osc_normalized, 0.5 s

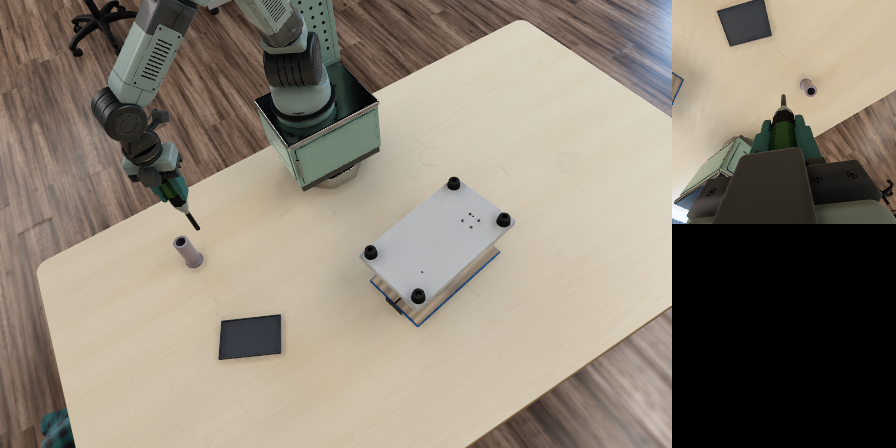R 145 -400 326, 0 0 -100, -47 -88 0, 32. Camera 894 -322 1084, -53 18 -83, 49 86 -13

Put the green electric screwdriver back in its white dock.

[-0.381, -0.346, -0.379, 0.000, 0.000, 0.000, 1.00]
